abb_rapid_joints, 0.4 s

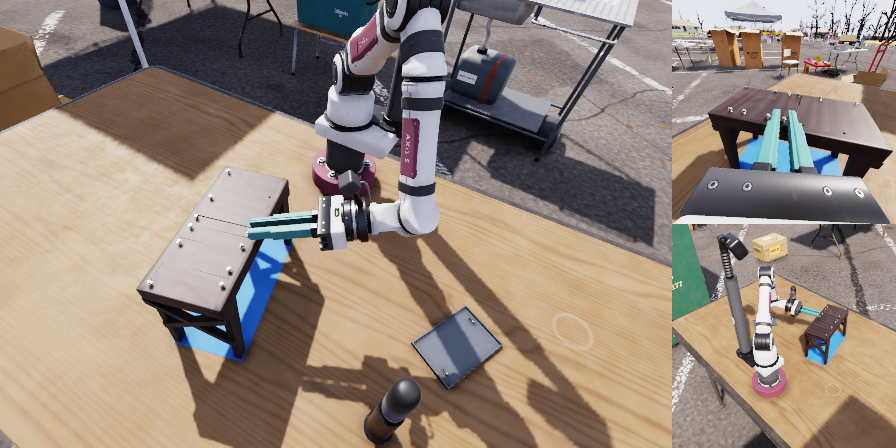R joints -42 43 112 -107 104 -54, 396 43 205, 49 -85 -18, -87 -49 -6, 11. Camera 645 293 619, -59 -28 -76, -49 87 7
MoveAbsJ [-42.3,43.0,111.7,-107.2,104.0,-53.7], vmax, fine, tool0;
g_MoveTo 10.6;

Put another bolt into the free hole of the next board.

MoveAbsJ [-44.1,38.9,105.8,-98.9,101.4,-39.5], vmax, fine, tool0;
